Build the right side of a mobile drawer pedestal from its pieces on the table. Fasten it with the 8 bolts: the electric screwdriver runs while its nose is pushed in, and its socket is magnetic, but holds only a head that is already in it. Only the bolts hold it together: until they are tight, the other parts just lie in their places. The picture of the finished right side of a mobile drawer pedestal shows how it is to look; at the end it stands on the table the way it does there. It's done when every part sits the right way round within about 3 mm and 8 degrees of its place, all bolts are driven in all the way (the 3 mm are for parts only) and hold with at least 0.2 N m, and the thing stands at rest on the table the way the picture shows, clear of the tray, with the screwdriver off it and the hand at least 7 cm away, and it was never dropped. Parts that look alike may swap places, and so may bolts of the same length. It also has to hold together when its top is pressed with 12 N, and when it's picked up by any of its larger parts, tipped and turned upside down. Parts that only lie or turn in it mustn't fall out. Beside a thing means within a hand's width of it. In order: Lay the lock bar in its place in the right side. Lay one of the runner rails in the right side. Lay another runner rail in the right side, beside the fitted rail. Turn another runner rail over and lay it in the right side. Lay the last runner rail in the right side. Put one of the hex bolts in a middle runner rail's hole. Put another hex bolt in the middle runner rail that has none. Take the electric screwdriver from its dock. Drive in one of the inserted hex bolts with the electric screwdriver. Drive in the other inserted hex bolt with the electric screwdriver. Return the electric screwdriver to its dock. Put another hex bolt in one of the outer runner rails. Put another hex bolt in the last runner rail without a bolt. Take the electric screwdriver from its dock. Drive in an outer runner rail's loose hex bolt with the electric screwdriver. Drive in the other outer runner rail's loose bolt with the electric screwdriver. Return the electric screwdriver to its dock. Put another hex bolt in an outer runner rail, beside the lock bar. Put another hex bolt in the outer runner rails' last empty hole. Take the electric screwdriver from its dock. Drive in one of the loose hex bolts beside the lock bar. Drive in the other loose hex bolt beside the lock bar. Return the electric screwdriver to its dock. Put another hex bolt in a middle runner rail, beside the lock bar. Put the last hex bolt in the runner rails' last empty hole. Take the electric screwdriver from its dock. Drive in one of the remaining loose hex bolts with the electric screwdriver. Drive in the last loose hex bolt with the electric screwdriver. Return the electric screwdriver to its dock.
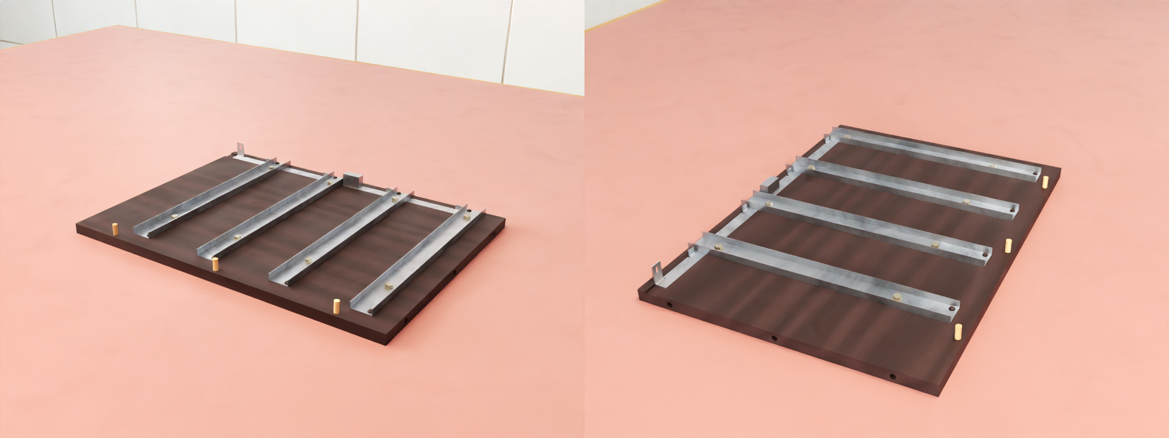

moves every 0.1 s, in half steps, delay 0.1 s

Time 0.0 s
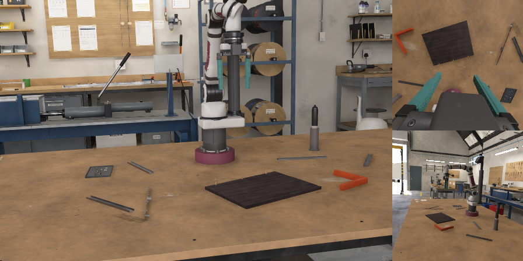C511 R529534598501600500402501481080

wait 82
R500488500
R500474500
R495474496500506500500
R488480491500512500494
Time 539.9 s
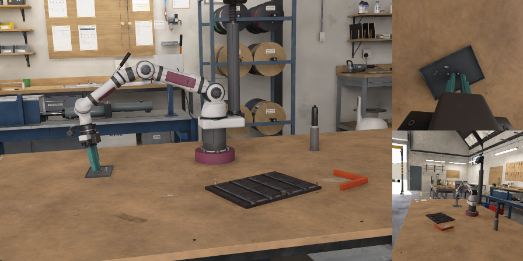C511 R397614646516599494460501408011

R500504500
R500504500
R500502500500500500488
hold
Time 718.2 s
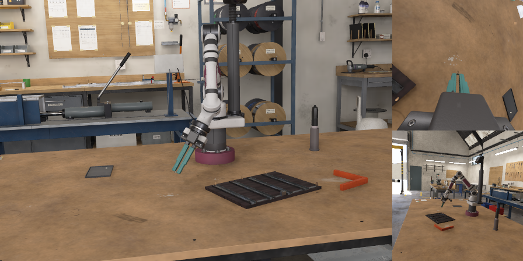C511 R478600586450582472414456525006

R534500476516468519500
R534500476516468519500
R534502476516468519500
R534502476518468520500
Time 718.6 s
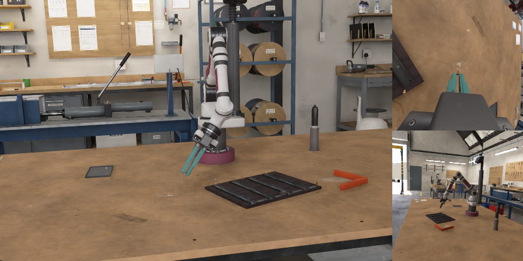C511 R486600581446578470418443498006

R536502477518468520500
R537502480518468520500
R537500480518470520500
R538500478518470520500
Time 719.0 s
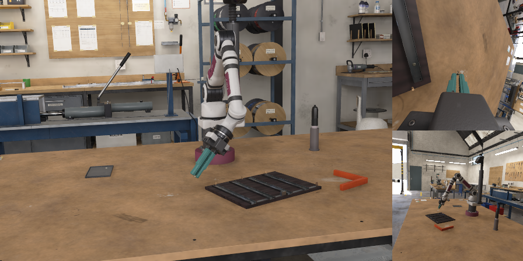C511 R494601576442574467432433470006

R540502479520470520500
R539502480520470520500
R539502480520472522500
R541502481520472522500
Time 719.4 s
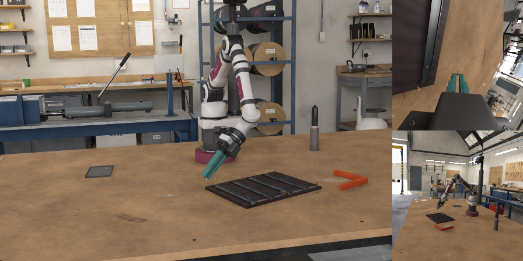C511 R504601571438569463455430444006

R541502481520472520500
R542502479522472521500
R544502480521474523500
R546502481521474523500
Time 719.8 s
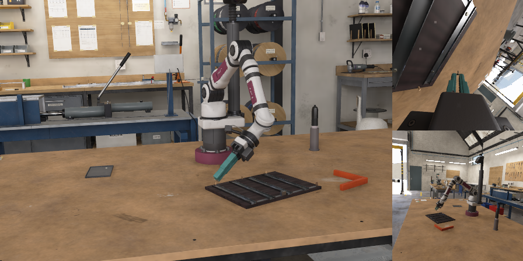C511 R514602567434564461481435426006

R546504481523474524500
R547504481523474524500
R550504480523474524500
R550504480523476524500
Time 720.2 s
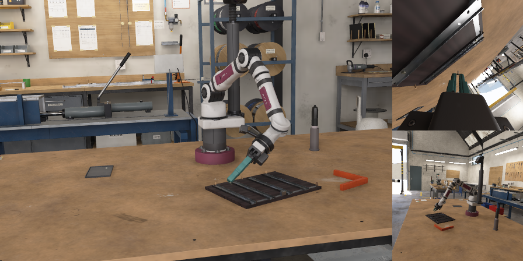C511 R523603564431559459504446416006

R549504482523476524500
R549504484523476524500
R551504483523478524500
R553504483525478524500
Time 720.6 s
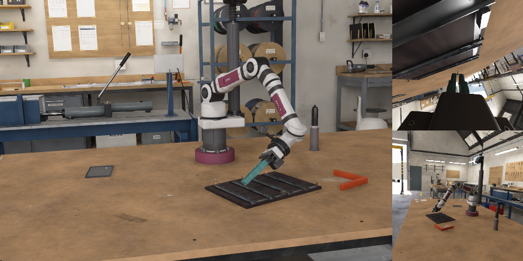C511 R534604560428554457528465410006

R553504483525478524500
R552506485523480524500
R545510489520484520500
R531516492514488514500
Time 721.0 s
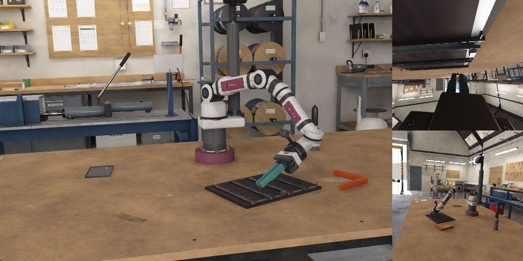C511 R545605557425548455546489412006

R517520495507492509500
R508518496
R503514499
hold
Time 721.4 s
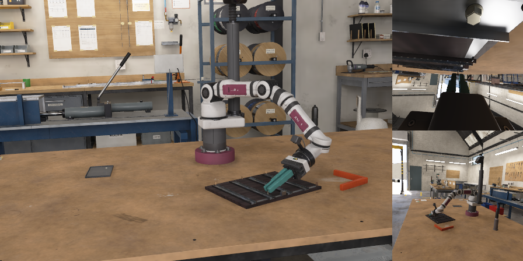C511 R550609556424545454552499414006

hold
hold
hold
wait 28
R498502499499500502500
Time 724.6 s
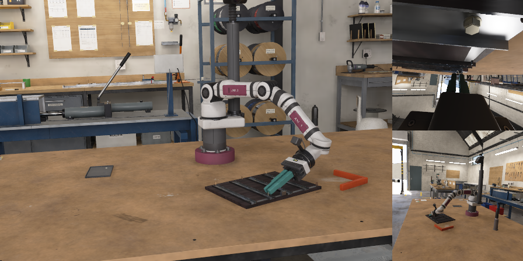C511 R550609556424545454552499414006

R497502501499500504500
R497504501
R500504500
R500504500
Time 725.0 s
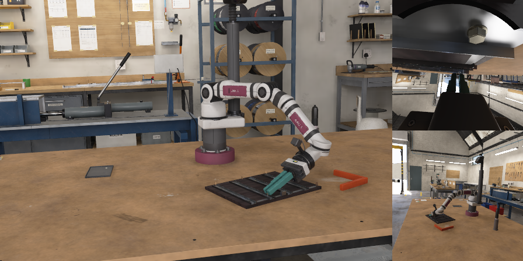C511 R550610556423543453552499414006

R500504500
R500504500
hold
hold
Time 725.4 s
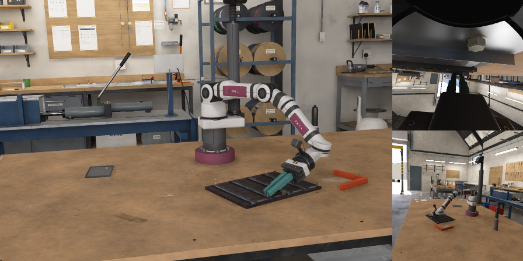C511 R550611556423544453552499414006

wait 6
R500502500501500498500
R500504500501500496500
hold
R500502500
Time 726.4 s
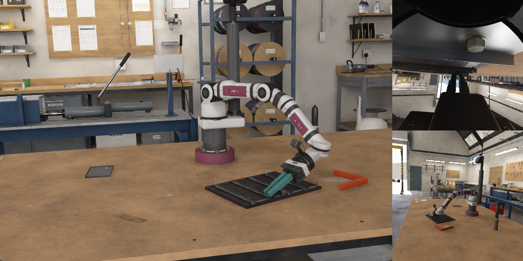C511 R550611556424545453552499414006

R500502500
R500502500
R500502500
hold
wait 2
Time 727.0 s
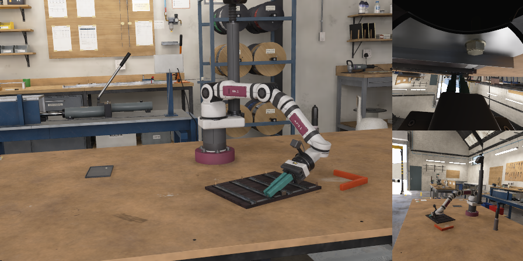C511 R550612556424545453552499414006

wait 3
R500498500
R500496500503500499500
R501498498505500498500
R501500498505500498500
R501502498
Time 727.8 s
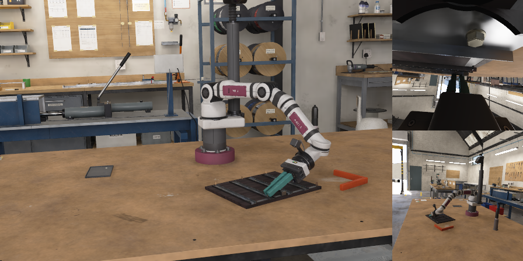C511 R550611556424547455552501414006

R500502500
R500502500
R500502500
hold
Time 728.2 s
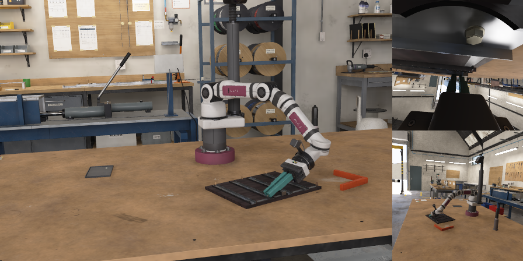C511 R550612556424547455552501414006

hold
R501502498
hold
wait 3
R500502500497500501500
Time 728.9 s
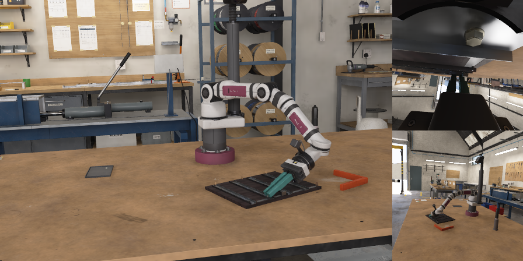C511 R550612556424547455551501414006

hold
R500502500495500502500
hold
R500500500
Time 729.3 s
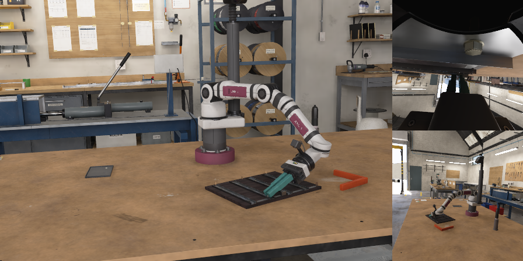C511 R550612556423544454551499414006

R500500500498500499514
R500500500498500499505
hold
hold
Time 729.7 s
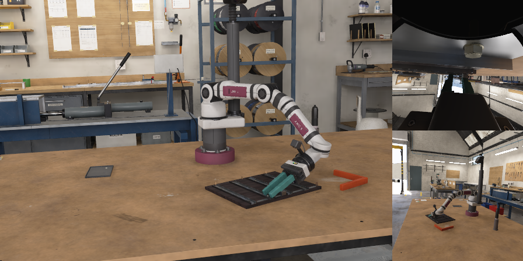C511 R550612556423544453551499414013

hold
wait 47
R500494500
R500482500
R496470500
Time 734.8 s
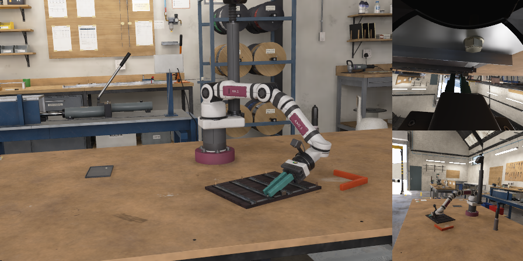C511 R550611556423544453551499414011

R486464503495504496500
R472466507489508490500
R454478509485512484500
R443490511482516480500
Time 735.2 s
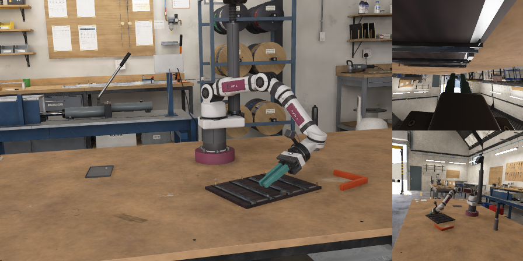C511 R544603557425547454547488412011

R439494514479520477500
R440494518479520477500
R442496519479520477500
R442496519479522477500
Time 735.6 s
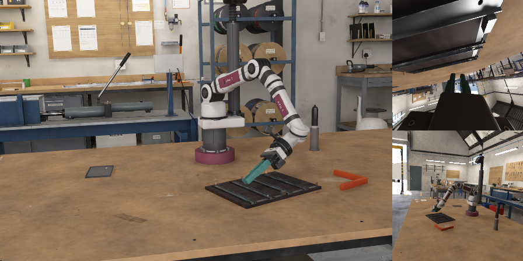C511 R532602560427552456533470410011

R442496519478522479500
R444496520480522480500
R446498520480522478500
R447498521480522478500
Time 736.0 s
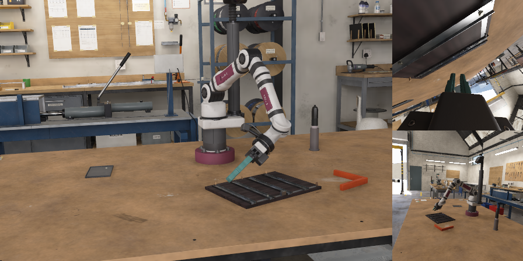C511 R520601564430558458511451413011

R447496521480524480500
R447496523480524480500
R449498524482524480500
R450498524482526480500
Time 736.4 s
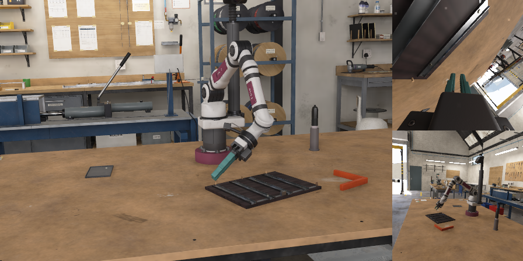C511 R508601568433563461488439422011

R453498523482526480500
R455498524482526480500
R454498526482526480500
R454498526483526483500
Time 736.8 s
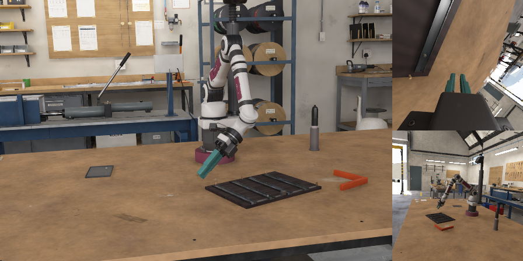C511 R497600573436568464463432436011

R454498526483526483500
R456500526484526481500
R459500525484528481500
R459498525483528483500
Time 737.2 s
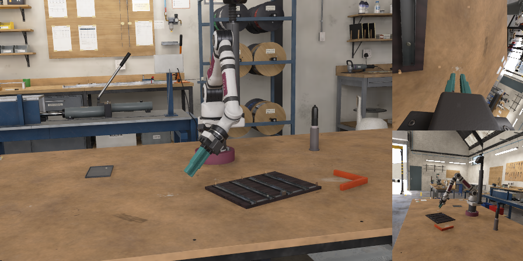C511 R487600579440573467442432454011

R458498527485528484500
R460500528485528484500
R461500526485530484500
R461500526485530484500
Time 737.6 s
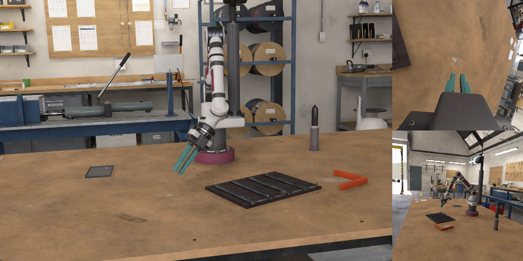C511 R478599584443577471426437477011

R462500528485530484500
R462500527487530484500
R464502527486530486500
R464500529486530486500
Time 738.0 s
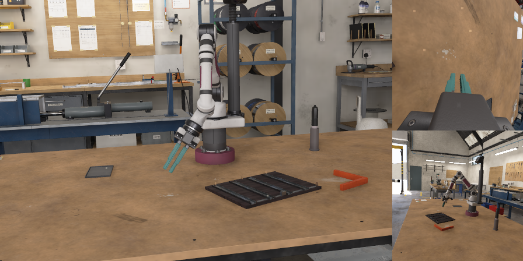C511 R469599590447581475416446502011

R464500529487530484500
R464502527488532485500
R466502528488532487500
R466502528488532487500
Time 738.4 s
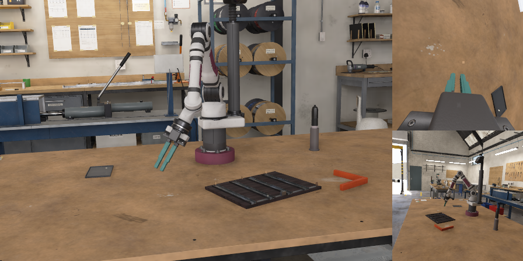C511 R460600597452585478414459530011

R465502530490532488500
R465502530490532488500
R466502528490532488500
R466502528490534488500
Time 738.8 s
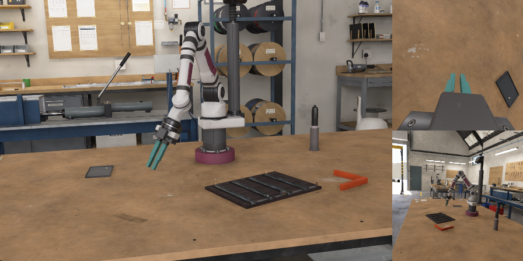C511 R452600604456588482421471554011

R467502531489534490500
R467502531491534490500
R467502531492534488500
R468502529492534488500
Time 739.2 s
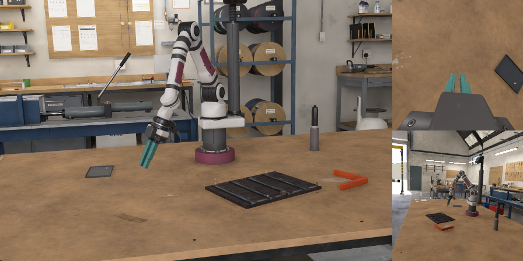C511 R445601610460590486433481572011

R467502531493534491500
R469504531493534491500
R469502531493536491500
R467502531493536491500
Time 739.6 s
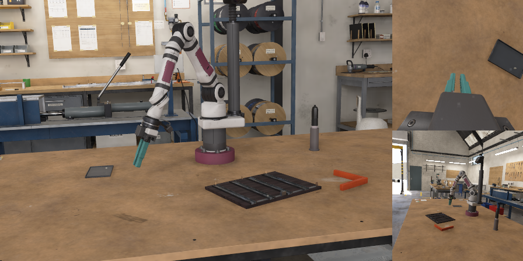C511 R438602617464593490453491588011

R469504531495534492500
R469504531495534492500
R469504533495536492500
R468502535495536492500
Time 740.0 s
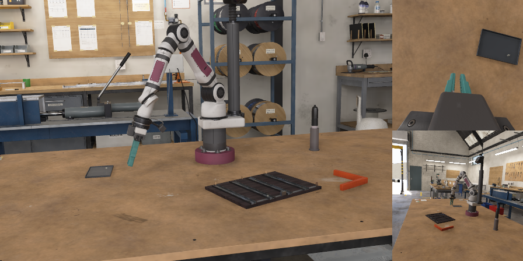C511 R431603624469595494478499598011

R469502533496536494500
R469504533496536494500
R468504535496536494500
R468504535498536495500
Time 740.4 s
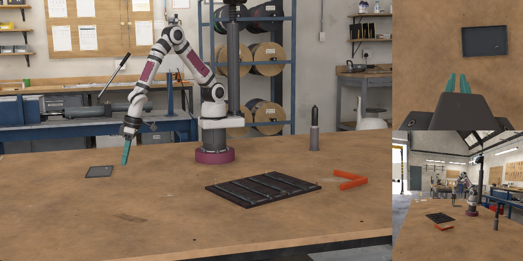C511 R424604632474597499506503600011

R468504535498536495500
R469504538498536495500
R469504538500536496500
R469506538500536496500
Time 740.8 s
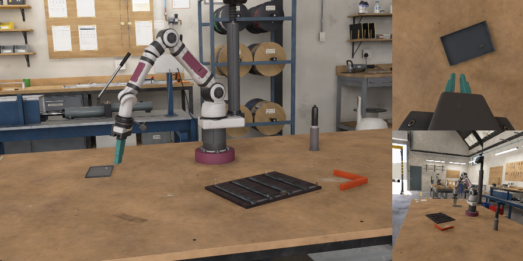C511 R417605641479598504537504593011

R468506539499536497500
R468506541501538498500
R468506541501538498500
R468506539501536498500
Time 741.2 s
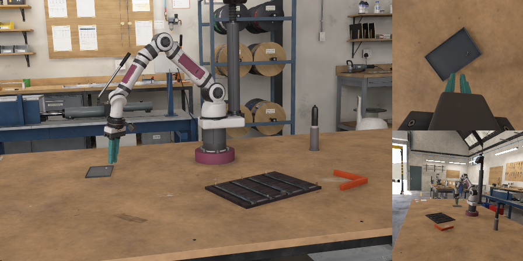C511 R410606650484598509561503579011

R469506542501536498500
R473508539503532499500
R481516529503524499500
R487522519502516501500
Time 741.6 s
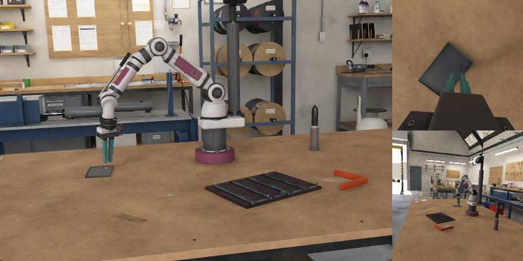C511 R405608657488599512577501564011

R492522510
R499518502
R500510500
hold
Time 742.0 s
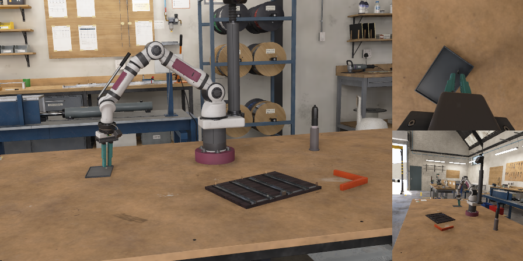C511 R404612659489598513580501560011

R500500500
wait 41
R500502500
R502504501501500498500
R502508501
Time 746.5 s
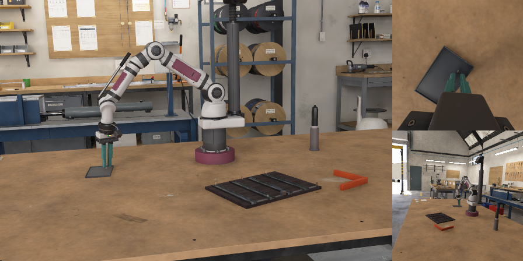C511 R404613659489598514580501560011

R500510500
R500508500
R500506500
R500506500
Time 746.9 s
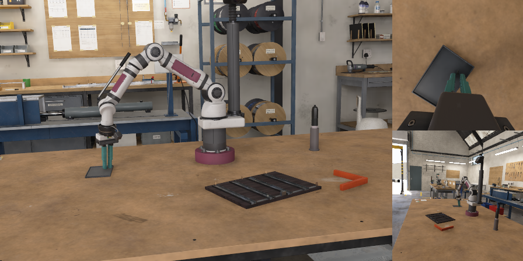C511 R404615659489598514580500560011

R500504500500500500489
hold
hold
hold
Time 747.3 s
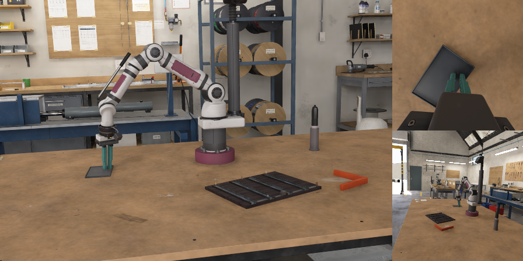C511 R404615659489598514580500560006

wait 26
R500496500
R500482500
R501468496500498500500
R507462488500492500500
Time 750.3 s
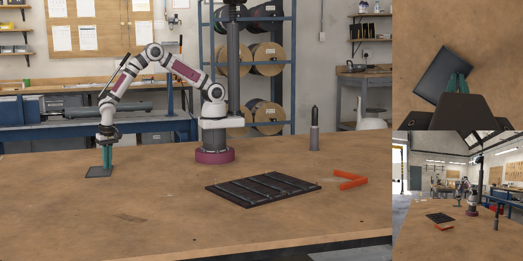C511 R404613659489598514580500560006

R515468476500482500500
R524480464500472500500
R529490457499466502500
R532494454497464501500
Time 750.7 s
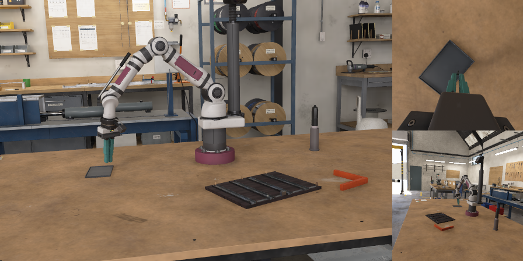C511 R408607653486598512569501572006

R532494454497462501500
R534494455499462502500
R533496457501464503500
R533494457501464503500
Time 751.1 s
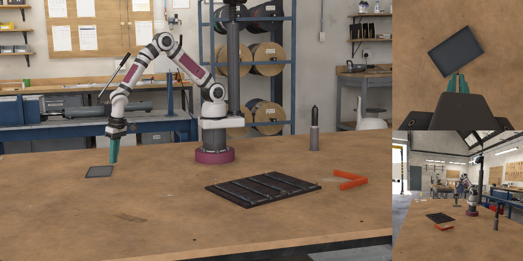C511 R415605643481598507546503589006

R535494458501462503500
R534496459500462504500
R534496461500464504500
R534496461502464505500
